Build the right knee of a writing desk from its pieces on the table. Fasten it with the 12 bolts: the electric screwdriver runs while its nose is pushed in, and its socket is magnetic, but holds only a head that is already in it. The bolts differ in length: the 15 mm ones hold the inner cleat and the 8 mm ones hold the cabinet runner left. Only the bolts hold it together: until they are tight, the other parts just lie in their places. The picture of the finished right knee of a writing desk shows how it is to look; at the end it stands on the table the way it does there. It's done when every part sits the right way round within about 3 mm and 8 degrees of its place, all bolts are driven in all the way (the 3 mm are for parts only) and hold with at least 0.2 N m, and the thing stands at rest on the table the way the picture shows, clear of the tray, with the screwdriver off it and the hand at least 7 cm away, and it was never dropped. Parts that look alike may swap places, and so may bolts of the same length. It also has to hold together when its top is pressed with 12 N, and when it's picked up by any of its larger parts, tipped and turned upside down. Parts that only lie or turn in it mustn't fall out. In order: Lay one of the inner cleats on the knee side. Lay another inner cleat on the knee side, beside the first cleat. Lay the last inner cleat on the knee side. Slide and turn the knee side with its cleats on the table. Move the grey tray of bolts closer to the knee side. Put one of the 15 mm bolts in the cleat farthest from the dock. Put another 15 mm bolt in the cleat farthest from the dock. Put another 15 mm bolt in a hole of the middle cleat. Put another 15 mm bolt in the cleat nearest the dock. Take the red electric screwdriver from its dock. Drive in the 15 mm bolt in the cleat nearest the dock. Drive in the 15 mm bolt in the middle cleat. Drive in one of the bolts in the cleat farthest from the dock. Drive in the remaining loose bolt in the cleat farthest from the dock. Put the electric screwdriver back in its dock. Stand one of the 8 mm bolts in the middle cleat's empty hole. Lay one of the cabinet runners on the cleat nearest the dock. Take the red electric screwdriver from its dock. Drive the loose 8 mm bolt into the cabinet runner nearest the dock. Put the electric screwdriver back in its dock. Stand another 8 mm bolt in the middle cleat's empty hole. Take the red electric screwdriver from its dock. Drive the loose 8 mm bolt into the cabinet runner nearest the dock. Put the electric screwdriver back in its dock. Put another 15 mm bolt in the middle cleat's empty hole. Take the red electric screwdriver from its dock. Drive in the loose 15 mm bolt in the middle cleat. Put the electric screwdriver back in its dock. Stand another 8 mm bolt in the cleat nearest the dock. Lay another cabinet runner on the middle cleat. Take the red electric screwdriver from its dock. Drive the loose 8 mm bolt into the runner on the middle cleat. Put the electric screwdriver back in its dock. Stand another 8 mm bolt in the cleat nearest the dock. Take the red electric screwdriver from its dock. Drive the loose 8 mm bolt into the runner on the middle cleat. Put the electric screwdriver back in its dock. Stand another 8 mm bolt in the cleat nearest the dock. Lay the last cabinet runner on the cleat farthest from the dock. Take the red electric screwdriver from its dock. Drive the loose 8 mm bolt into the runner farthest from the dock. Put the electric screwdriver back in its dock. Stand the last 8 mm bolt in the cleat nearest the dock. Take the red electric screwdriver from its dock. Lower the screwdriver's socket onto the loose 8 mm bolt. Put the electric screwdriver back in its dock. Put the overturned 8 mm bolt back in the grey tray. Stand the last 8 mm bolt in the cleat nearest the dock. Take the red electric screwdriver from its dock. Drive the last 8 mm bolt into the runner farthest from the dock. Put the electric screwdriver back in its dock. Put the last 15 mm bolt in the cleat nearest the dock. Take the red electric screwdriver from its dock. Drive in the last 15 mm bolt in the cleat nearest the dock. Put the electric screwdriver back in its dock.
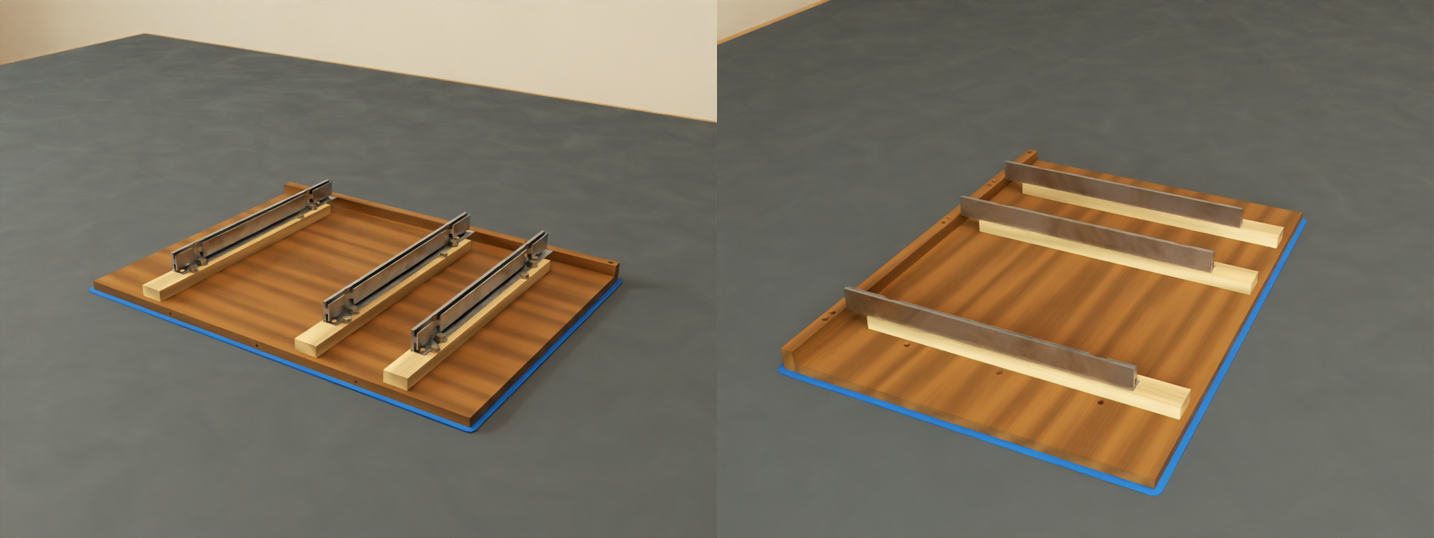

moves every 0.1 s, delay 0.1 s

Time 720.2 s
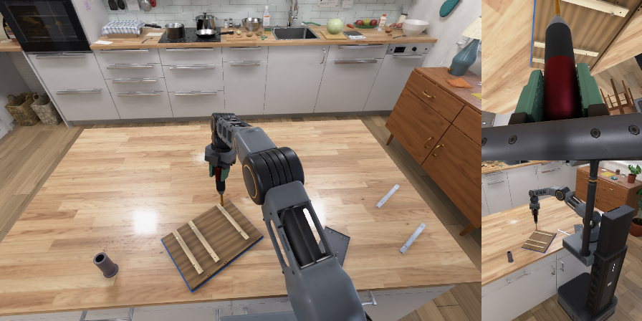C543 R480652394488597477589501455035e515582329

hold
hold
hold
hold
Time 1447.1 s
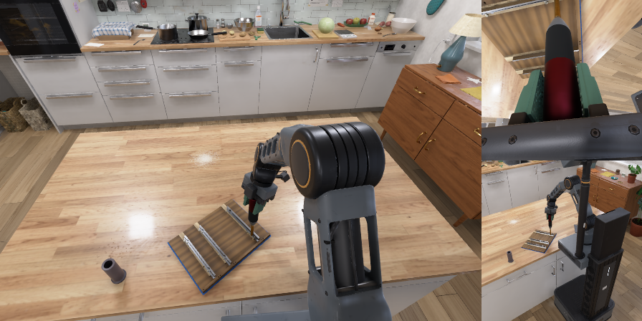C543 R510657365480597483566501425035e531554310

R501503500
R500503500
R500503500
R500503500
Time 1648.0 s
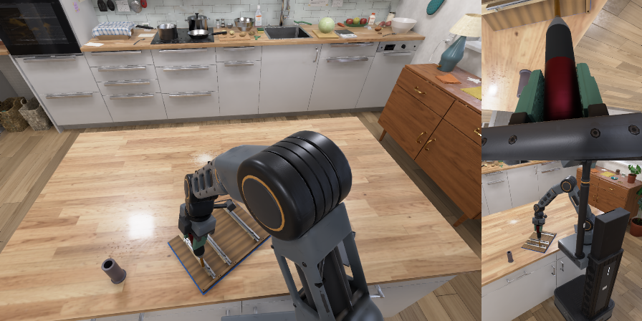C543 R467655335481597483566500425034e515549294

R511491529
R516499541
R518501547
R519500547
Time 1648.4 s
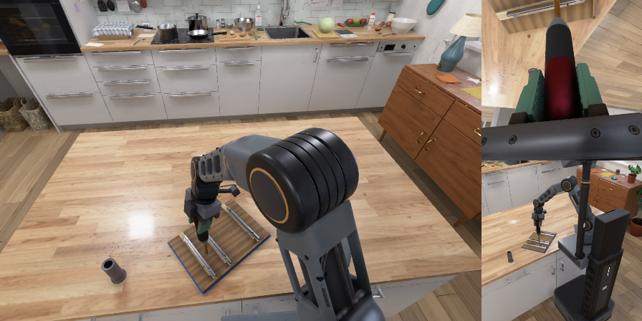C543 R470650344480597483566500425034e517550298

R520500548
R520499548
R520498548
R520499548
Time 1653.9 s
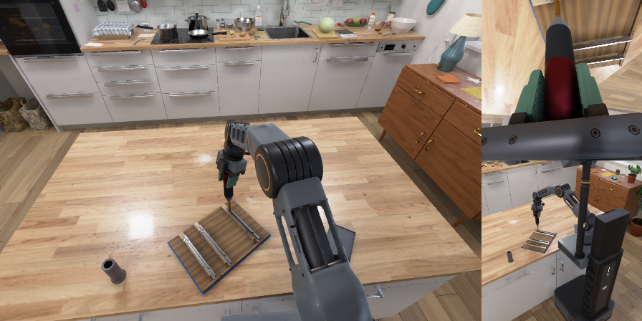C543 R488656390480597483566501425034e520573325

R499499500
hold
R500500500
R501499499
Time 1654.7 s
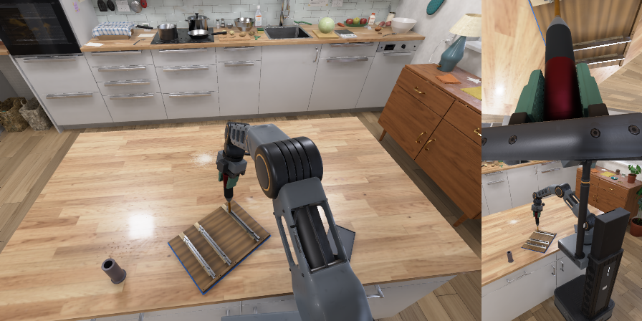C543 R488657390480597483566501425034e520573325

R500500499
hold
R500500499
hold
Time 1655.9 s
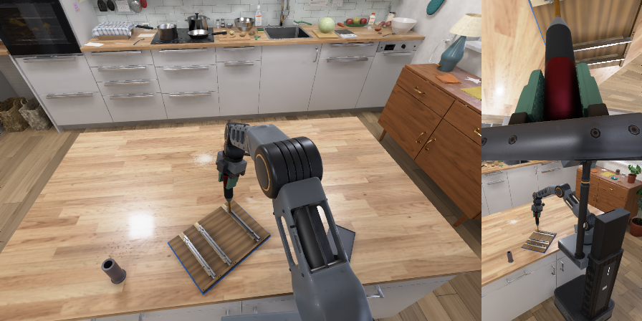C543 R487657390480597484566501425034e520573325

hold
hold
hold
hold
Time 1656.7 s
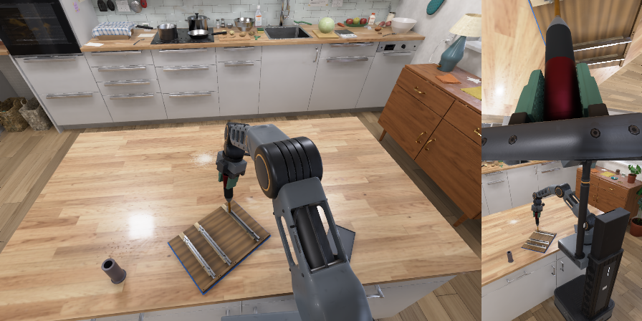C543 R487657390480597484566501425034e520573325

hold
hold
hold
hold
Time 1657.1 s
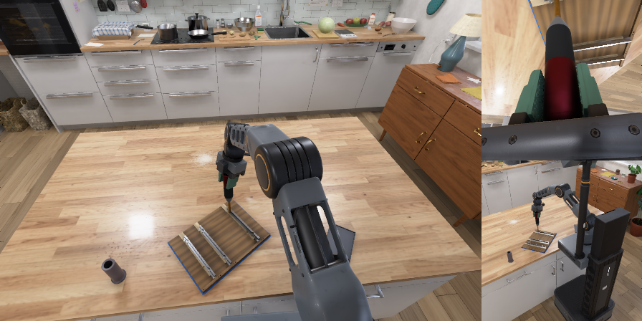C543 R487657390480597484566501425034e520573325

hold
hold
hold
R500499499
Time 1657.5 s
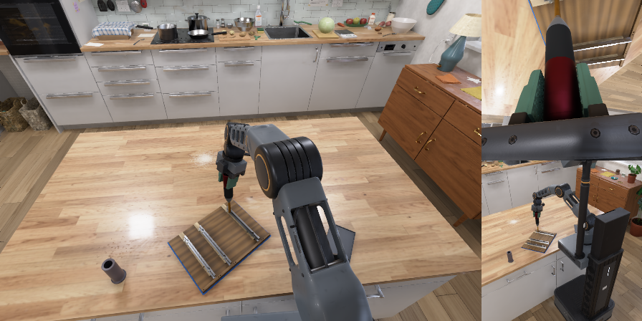C543 R487657390480597484566501425034e520573325

R500500499
R501501500
R500502500
R500503501
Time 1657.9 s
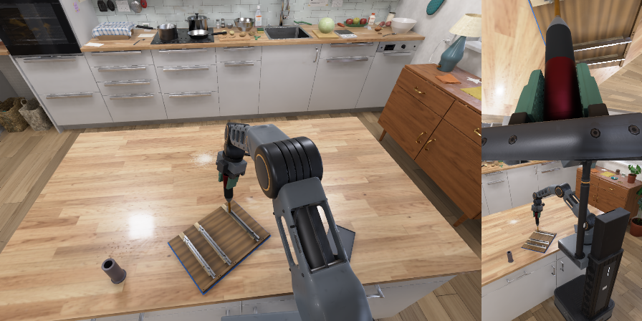C543 R488657390480597484566501425034e520573325

hold
R500504500
hold
R500504500
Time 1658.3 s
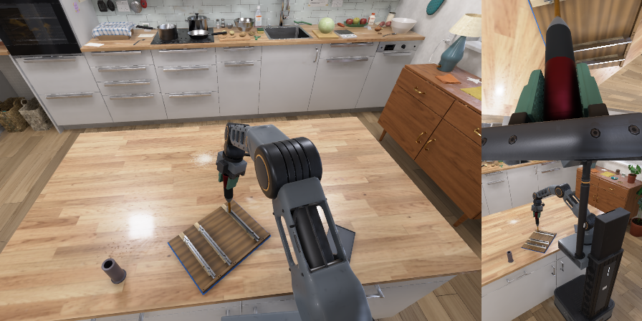C543 R487657390480597483566501425034e520573326

hold
hold
hold
hold
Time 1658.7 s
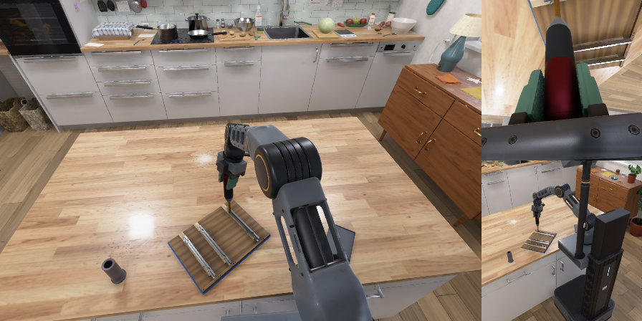C543 R487658390480597483566501425034e520573326

hold
R500504500
hold
hold
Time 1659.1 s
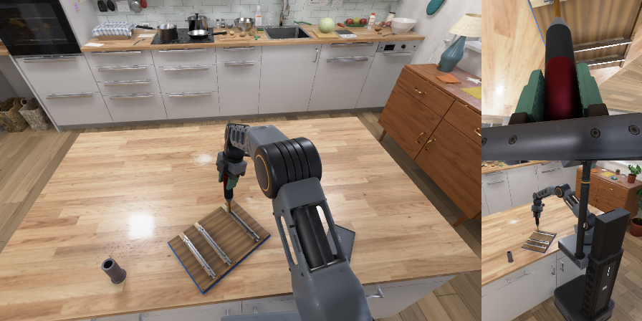C543 R487658390480597483566501425034e520573326

hold
hold
hold
hold
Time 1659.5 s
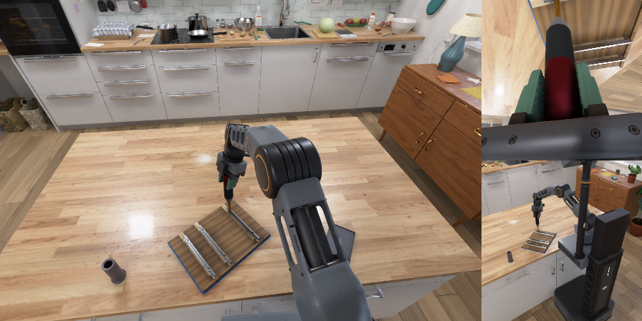C543 R487658390480597483566501425034e520574326

R499504500
hold
hold
R500504500
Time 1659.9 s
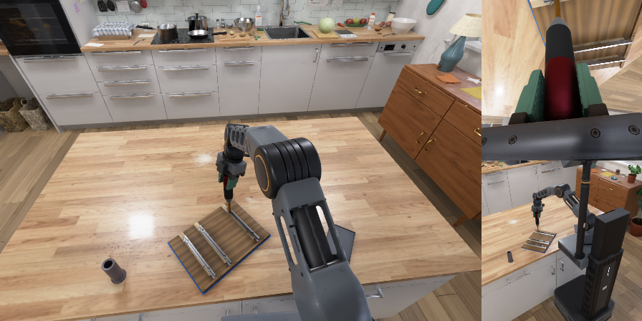C543 R487658390480597483566500425034e520574326

hold
hold
hold
hold
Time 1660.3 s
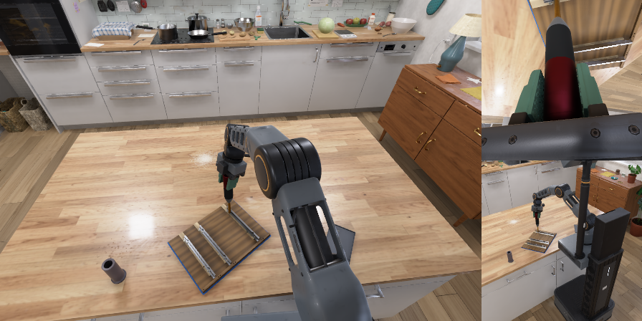C543 R487658390480597483566500425034e520574326

hold
R500504500
hold
hold
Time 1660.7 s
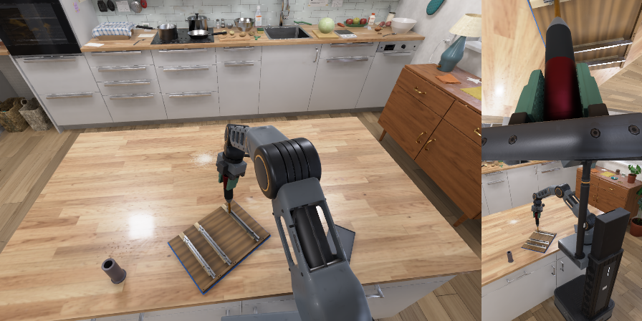C543 R487658390480597483566500425034e520574326

hold
hold
R501504500
hold
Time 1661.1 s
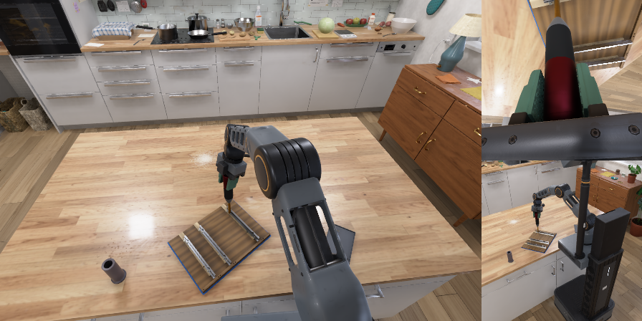C543 R487659390480597483566500425034e520574326

hold
hold
hold
R500503500
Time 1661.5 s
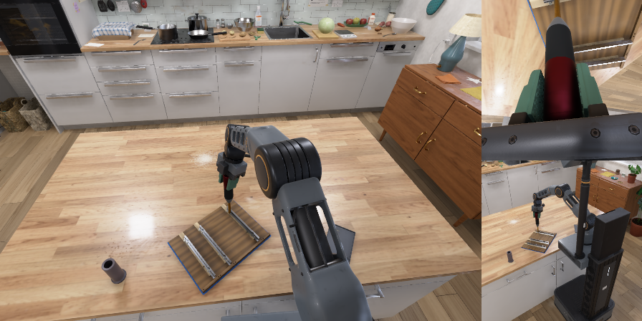C543 R488659390480597483566501425034e520574326

R500502500
R500501500
R500500500
hold
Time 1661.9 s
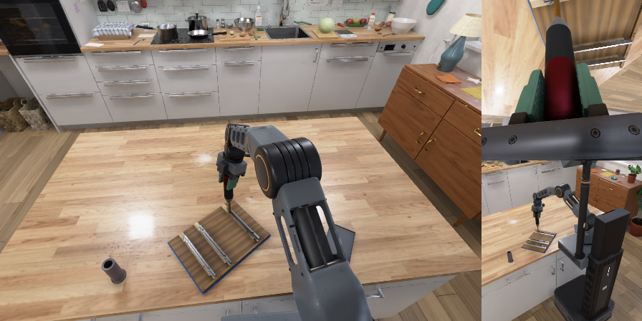C543 R488658390480597483566501425034e520574326

R499501499
hold
hold
R500502500
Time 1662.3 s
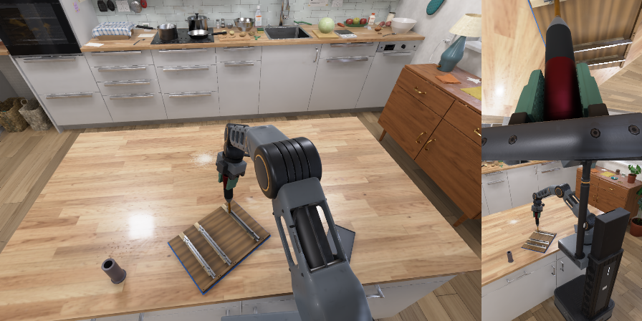C543 R487658390480597484566501425034e520573325

hold
hold
hold
hold
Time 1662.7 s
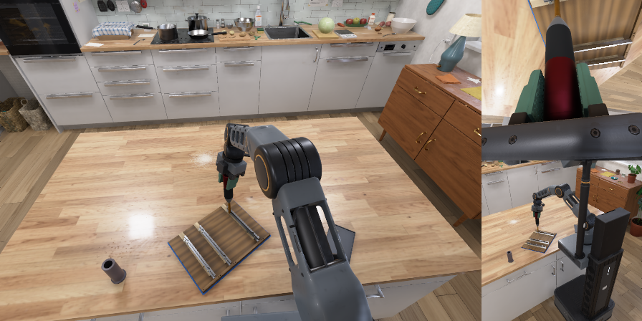C543 R487658390480597484566501425034e520573326

hold
hold
R500500500
R500498500
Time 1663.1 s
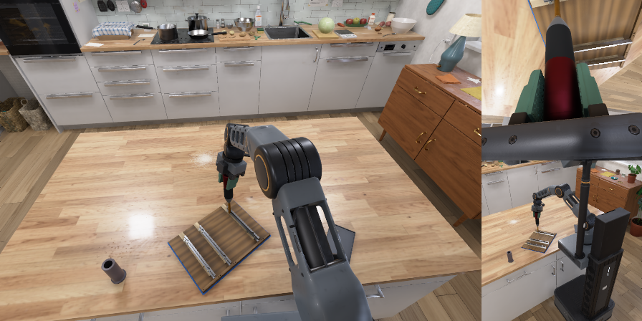C543 R487658390480597484566501425034e520573326

R500497500
R500496500
R500495500
R500494499
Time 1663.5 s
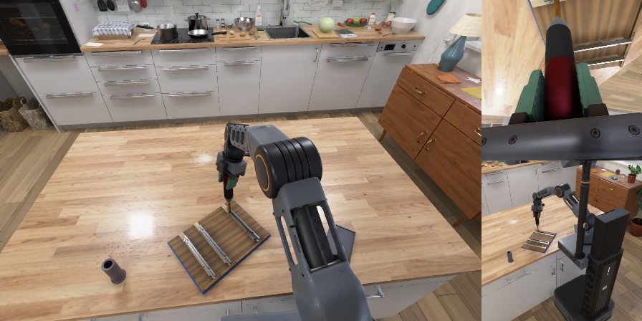C543 R487657390480597483566500425034e520573325

hold
hold
hold
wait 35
R500493500
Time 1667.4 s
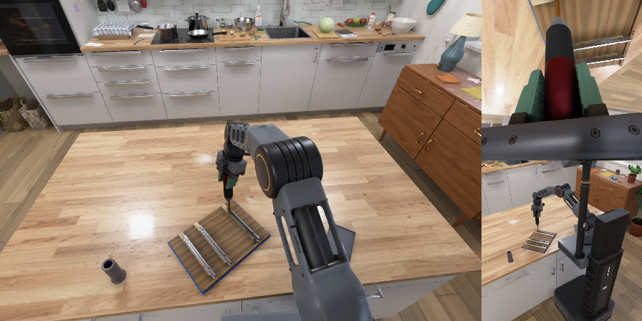C543 R487656390480597483566501425034e520573325

R499485499
R491482494
R479484487
R468488480
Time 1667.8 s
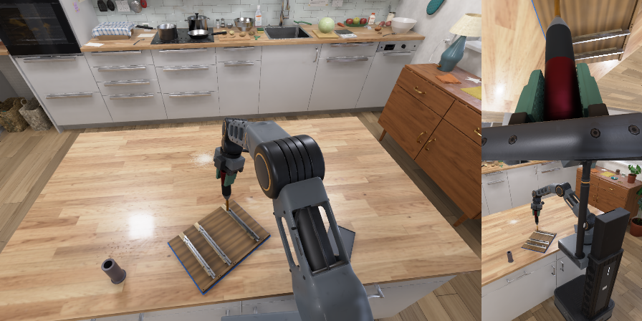C543 R484651388480597483566501425034e520570323

R462490476500501500500
R461490473
R461488473500501500500
R462488474
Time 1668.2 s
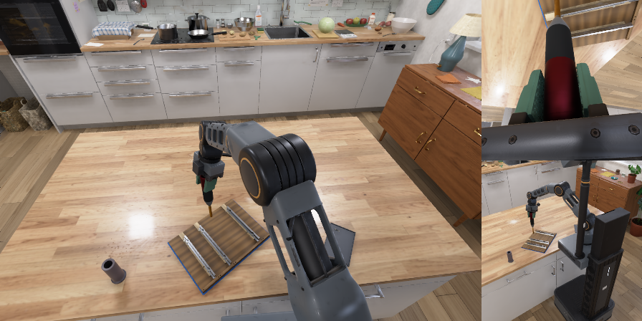C543 R468647377480597484565500424034e514566317

R462488474500501500500
R461488475500502501500
R462488475
R462489475500501500500
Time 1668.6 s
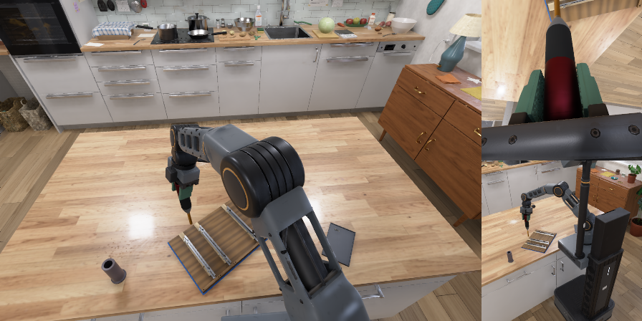C543 R451642366480597484563501422034e508563311

R461489473500501500500
R460488473500502500500
R460488473
R461489473499501501500
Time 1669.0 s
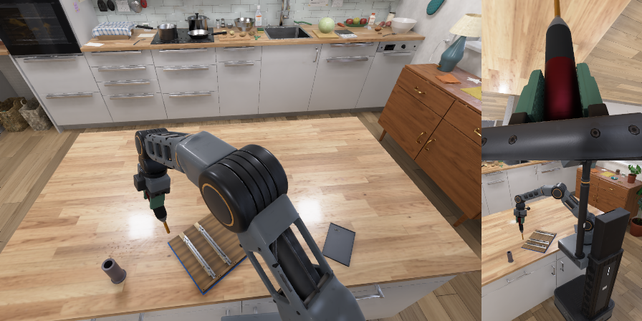C543 R434638355480597485561500421034e501563305

R462490473499501501500
R462489474500501500500
R461487473500501500500
R461488473500501501500
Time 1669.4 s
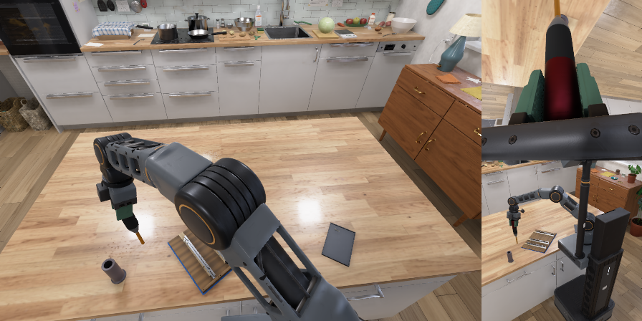C543 R417633343480597484560500420034e493566300

R462488473500501501500
R463493474
R466500476500501500500
R477507484
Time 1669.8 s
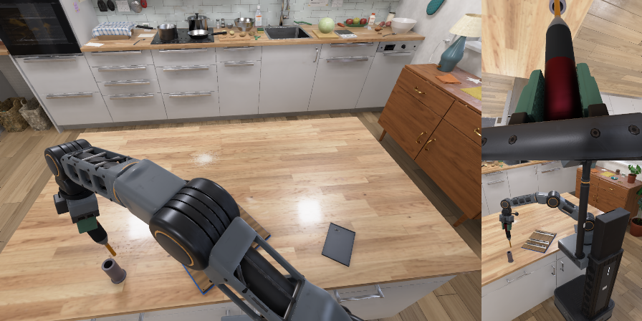C543 R400630331479597485559500420034e485572297

R490512494
R499510500
hold
hold
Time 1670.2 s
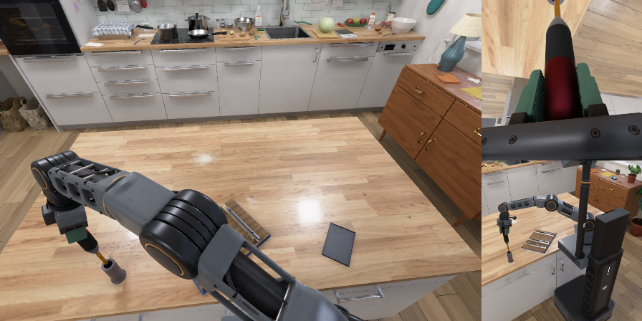C543 R396635328479597485559500419034e480577295

hold
hold
R500499500
hold
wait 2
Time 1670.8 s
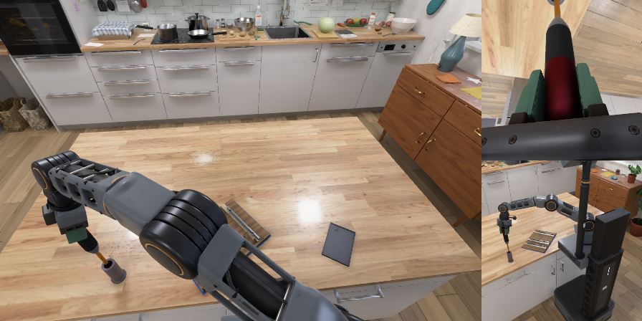C543 R396635328479597485559500419034e480577296

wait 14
R501501500
R501508501
R501515501
R500520501
R500524500
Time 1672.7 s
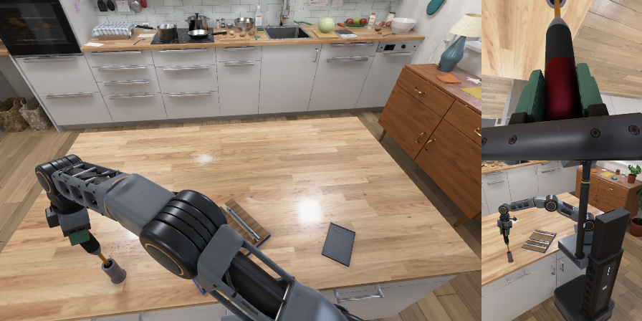C543 R396639329479597485559500419034e480578296

R500530500
R500532499
R500525499
R500518499501500500500
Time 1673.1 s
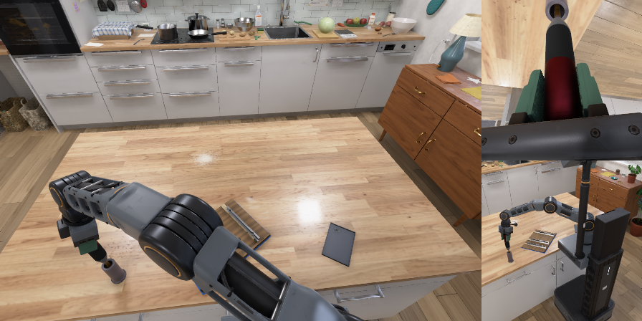C543 R396652329479597485559500419034e478582297

R500513500
R500511500
R500509500
R501506500
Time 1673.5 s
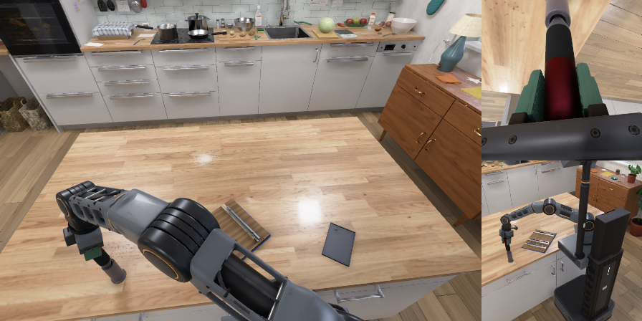C543 R396659328479597485559501419034e477585297

R500502500
hold
hold
hold
hold
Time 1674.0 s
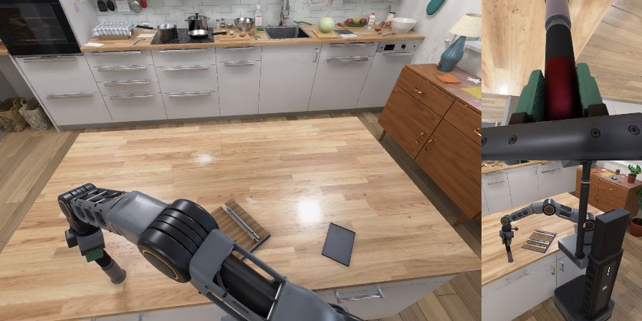C543 R396660329480597486559500419034e476585297

R500502500500500501522
hold
hold
hold
hold
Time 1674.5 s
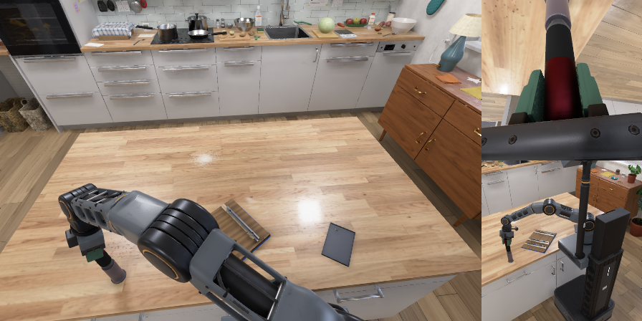C543 R396661329479597486559501419038e476585297

hold
hold
hold
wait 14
R500495500
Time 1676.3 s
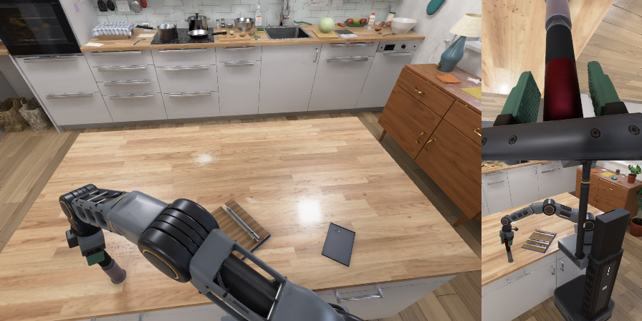C543 R396661328479597486559501419056e476585297

R501486500
R501476499
R501467499
R504465500499499500460
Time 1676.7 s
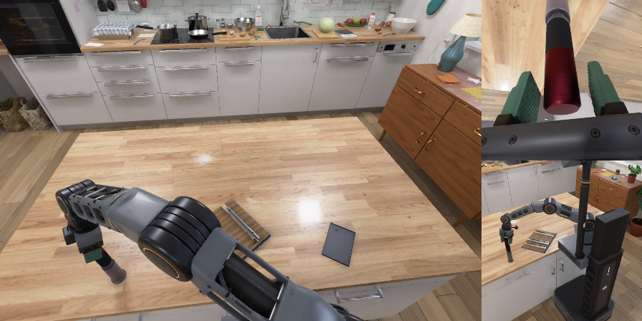C543 R396655328479597486559501419056e478582297

R510467502498497499460
R522479507497495499460
R536497511496492500460
R545508513495490500464
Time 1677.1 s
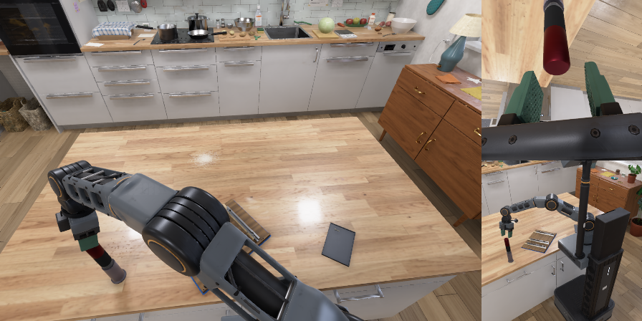C543 R401642330480596483562499422046e482575297

R548511514494489499500
R548510513494488499500
R549509513494487499500
R551508513493486499500
